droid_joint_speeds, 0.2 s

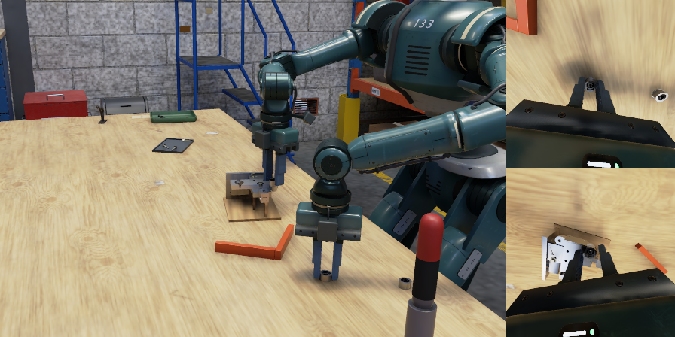R joints 72 7 -81 81 -109 93 -127, 459 29 844, 0 0 -100, -32 95 0, 30. L joints 72 58 -91 85 -99 73 -91, 483 358 778, 0 0 -100, -86 50 0, 21. Torso joints 360. Base. Camera 911 1180 1267, -31 -90 -31, -95 33 1

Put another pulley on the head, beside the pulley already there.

[0.11, 0.05, 0.08, 0.11, 0.10, 0.13, 0.05, 0.73, 0.12, 0.06, 0.05, 0.13, 0.04, 0.17, 0.05, 1.00, 0.000, 0.000, 0.000, 0.00]
